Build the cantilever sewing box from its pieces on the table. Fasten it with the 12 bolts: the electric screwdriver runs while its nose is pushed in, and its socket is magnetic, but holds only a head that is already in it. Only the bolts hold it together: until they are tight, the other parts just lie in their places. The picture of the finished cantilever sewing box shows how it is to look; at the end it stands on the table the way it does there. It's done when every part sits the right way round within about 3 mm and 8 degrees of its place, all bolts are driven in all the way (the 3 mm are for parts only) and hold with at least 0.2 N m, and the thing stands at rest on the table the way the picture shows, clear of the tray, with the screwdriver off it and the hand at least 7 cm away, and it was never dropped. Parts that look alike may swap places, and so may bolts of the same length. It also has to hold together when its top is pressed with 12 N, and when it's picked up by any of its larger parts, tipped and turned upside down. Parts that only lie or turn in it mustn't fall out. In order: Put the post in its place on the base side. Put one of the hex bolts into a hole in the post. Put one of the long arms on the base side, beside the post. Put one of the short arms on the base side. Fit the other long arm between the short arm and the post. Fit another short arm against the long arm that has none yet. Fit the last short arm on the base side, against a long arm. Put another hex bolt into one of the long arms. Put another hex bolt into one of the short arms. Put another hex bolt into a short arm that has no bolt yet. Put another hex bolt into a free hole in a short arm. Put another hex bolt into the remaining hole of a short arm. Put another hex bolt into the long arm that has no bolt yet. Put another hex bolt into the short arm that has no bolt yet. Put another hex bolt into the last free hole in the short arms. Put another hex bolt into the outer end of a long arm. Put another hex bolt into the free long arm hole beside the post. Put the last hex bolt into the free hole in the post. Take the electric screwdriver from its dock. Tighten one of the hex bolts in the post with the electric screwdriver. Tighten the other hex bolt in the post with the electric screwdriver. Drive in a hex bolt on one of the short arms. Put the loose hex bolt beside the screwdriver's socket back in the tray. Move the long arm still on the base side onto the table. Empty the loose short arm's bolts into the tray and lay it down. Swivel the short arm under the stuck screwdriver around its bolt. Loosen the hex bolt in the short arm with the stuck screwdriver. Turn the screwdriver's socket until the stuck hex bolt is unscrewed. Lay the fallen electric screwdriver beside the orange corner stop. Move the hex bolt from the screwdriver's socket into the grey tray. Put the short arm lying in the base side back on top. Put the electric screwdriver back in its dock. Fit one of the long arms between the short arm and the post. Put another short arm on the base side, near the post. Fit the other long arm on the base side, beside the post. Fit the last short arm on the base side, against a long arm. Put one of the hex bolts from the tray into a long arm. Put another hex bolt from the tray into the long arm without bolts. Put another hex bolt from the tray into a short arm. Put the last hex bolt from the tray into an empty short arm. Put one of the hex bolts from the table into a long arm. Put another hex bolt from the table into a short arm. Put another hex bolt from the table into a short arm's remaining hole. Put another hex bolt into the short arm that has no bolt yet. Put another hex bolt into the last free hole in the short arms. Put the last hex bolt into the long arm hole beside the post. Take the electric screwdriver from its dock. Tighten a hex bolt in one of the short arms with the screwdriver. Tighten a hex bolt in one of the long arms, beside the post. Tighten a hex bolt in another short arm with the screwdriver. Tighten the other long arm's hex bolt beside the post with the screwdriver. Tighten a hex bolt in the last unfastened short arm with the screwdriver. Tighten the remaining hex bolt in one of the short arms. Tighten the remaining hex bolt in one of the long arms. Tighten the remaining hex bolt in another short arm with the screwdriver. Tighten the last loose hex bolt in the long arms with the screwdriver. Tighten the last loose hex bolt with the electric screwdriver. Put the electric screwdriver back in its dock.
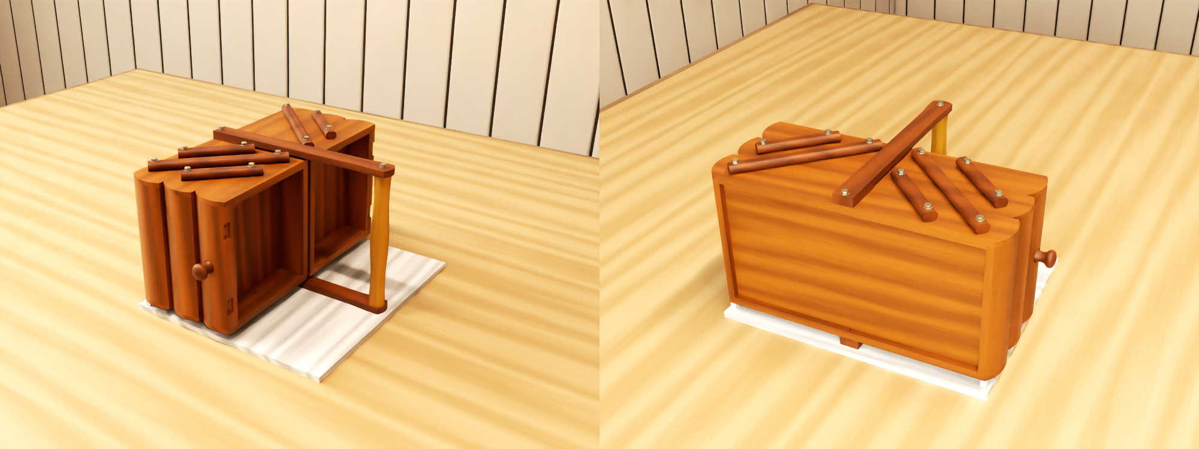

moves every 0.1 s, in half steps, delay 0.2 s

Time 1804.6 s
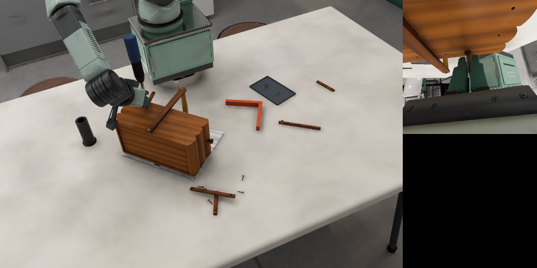C544 R442685479517574565403501525010e400598502

R503500500500498500514
R501500501499502499511
hold
R501500501
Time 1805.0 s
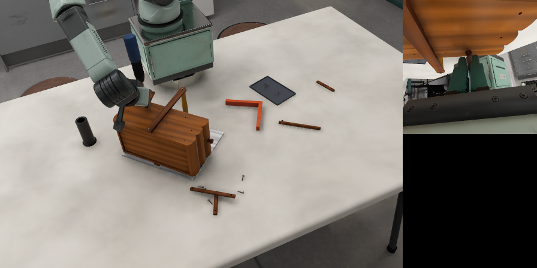C544 R442685479513574566402501519016e401598501

R500500500500508500500
R500500500500524500500
R499500501500534500500
R497500500501538499500
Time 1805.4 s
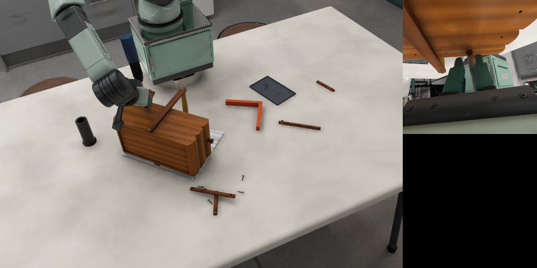C544 R443685479517574565403501524021e401598502

R497500500501540499500
R499500501500538500500
R499500501500536500500
R499500501500538500500
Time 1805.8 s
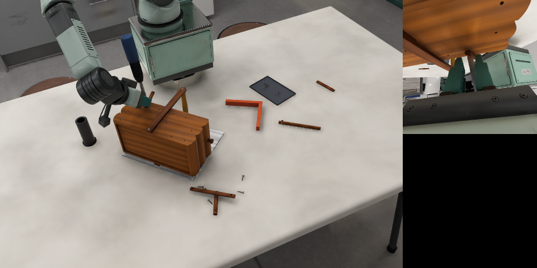C544 R442685479536574557416500554021e394596508

R500500500500538500500
R500500500500538500500
R499500501500538500500
R499498501500538500500
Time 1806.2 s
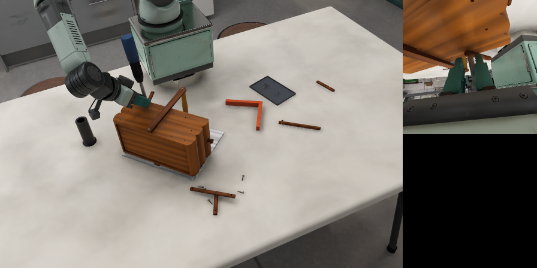C544 R442686480551574544435500576021e389594515

R499500501500538500500
R499500501500538500500
R499500501500538500500
R500500500500536500500
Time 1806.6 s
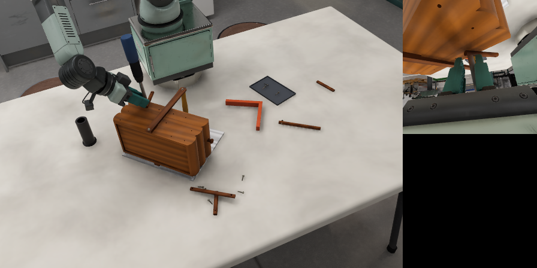C544 R442686480561574528459500591021e385590523

R500500500500538500500
R499498501500538500500
R500500503500538500500
R500500503499538501500
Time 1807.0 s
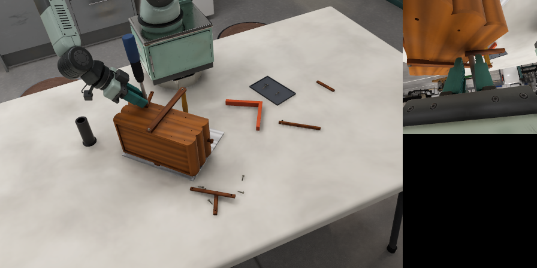C544 R442685480567574509487499599021e383586531

R499500501499538501500
R500500500499536499500
R501500501499536499500
R500498503500538500500
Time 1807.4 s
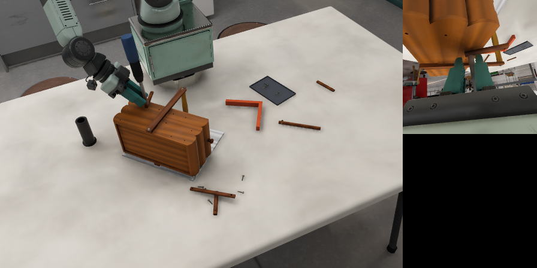C544 R442686480566574490515500599021e381583539

R499498501500538500500
R500500500500536500500
R501500501500538500500
R501500501500538500500
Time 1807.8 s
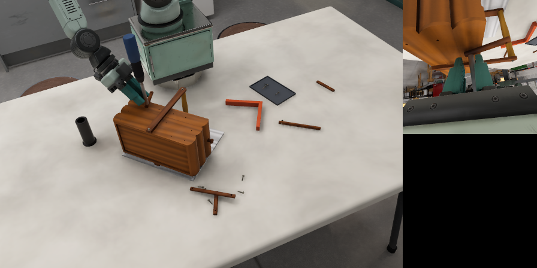C544 R441685481561574471543500590021e380581545

R501500501500530500500
hold
R500500500
hold
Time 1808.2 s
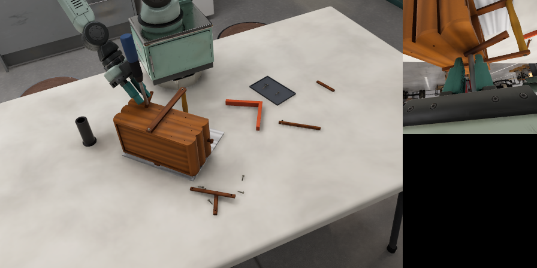C544 R442685481553574459561500580021e378582549

hold
hold
hold
hold
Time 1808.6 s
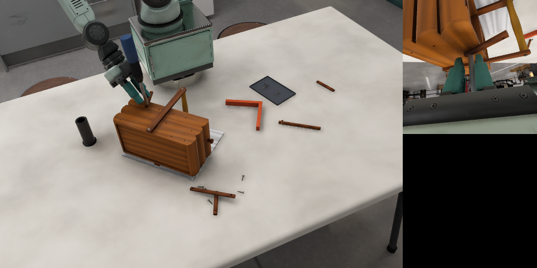C544 R442685481553574460560500580021e378582549

hold
hold
hold
hold
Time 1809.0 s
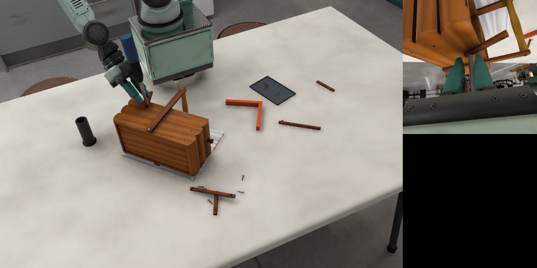C544 R442685481554574460560500580021e378582549

hold
hold
hold
hold
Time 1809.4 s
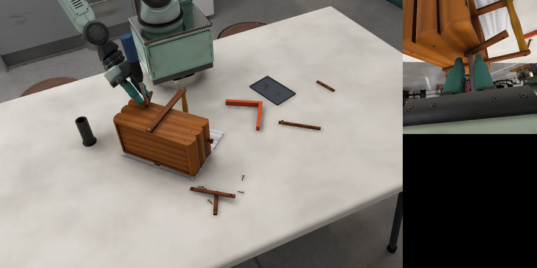C544 R442685481554574460560500580021e378582549

hold
hold
hold
hold
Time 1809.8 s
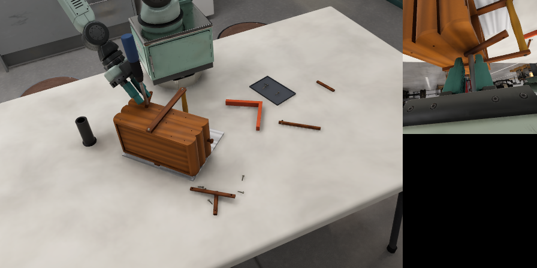C544 R442685481554574460560500580021e378582549

hold
hold
hold
hold
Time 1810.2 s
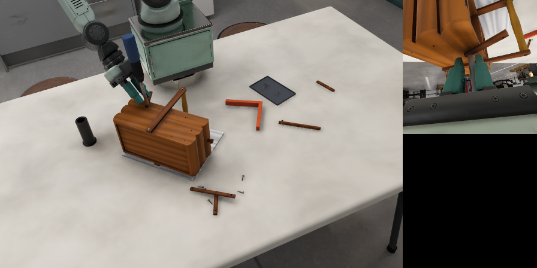C544 R442685481554574460560500580021e378582549

hold
hold
hold
hold
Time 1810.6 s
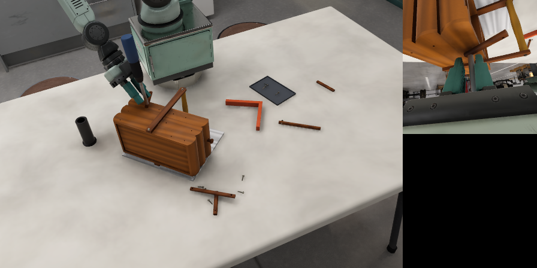C544 R442685481554574460560500580021e378582549

hold
R500500503
R500500506
hold
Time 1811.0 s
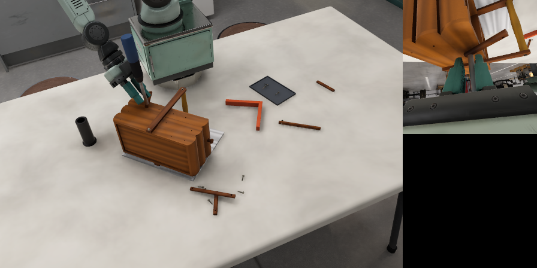C544 R442686481554574460560500580021e378582549

hold
hold
hold
hold
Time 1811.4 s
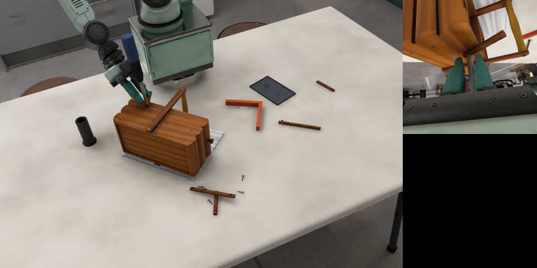C544 R442685482554574460560500580021e378582550

hold
hold
hold
R500500500500500500479
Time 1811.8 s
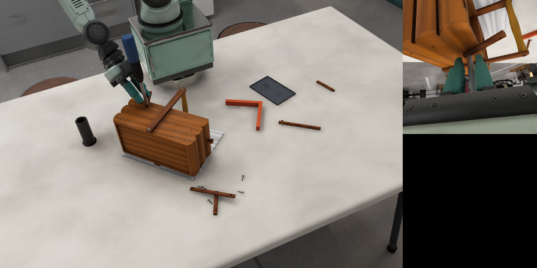C544 R442685482554574460560500580021e378582550

hold
hold
hold
hold
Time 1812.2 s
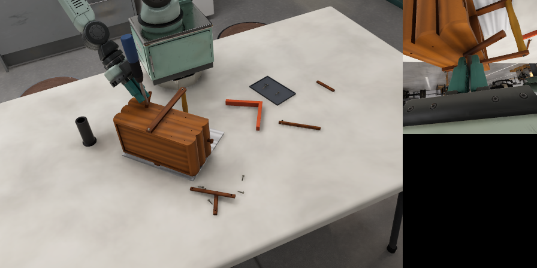C544 R442685482554574460560500580010e378582550

R500500500500488500500
R499500501500472500500
R499500499501464501500
R499500499501462501500
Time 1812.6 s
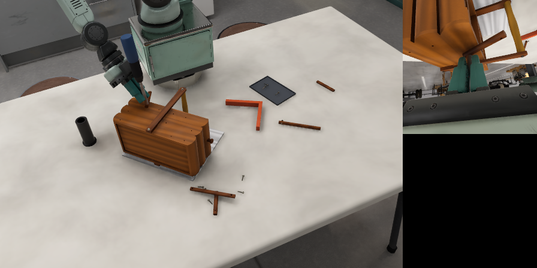C544 R442685481558574465552500586010e378582548

R499500499500462500500
R497500500500464500500
R497500497501462501500
R497500497500464503500
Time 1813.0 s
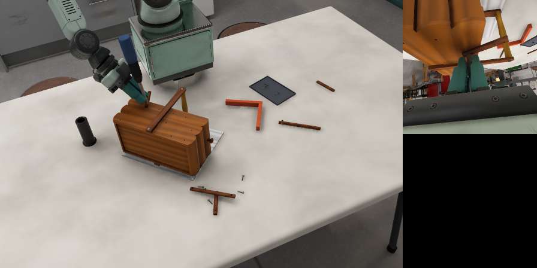C544 R442685481566574483525500597010e380583542

R497500497499464501500
R497500497500464500500
R499500496500462500500
R500500494499464501500
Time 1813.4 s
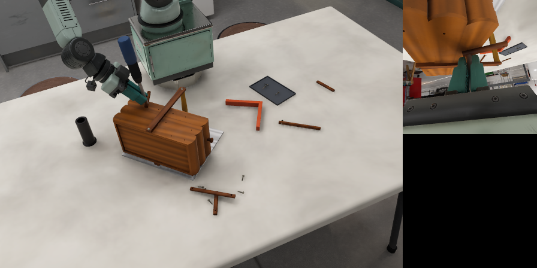C544 R442685481567574503496499600010e381585535

R500500494497464500500
R500500494497462500500
R500500494497464500500
R500500494497464500500
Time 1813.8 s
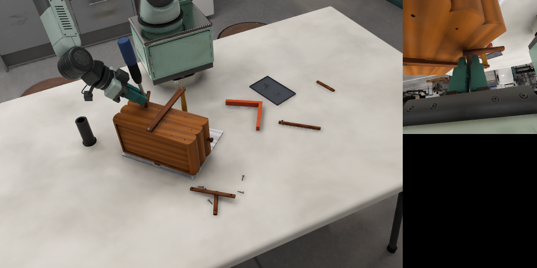C544 R442685481564574522467499595010e383589527

R500500494497464500500
R502500493499464501500
R502500493499464501500
R502502493497464500500
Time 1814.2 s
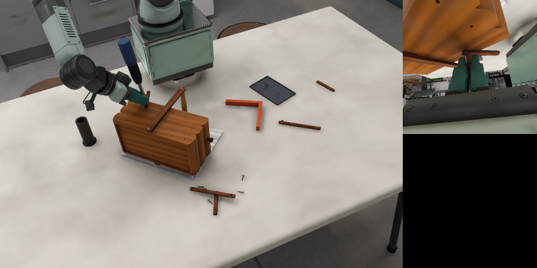C544 R442685481555574540442499581010e387593518

R502502493496464498500
R502500493496464498500
R503500492497464500500
R504500493497464500500
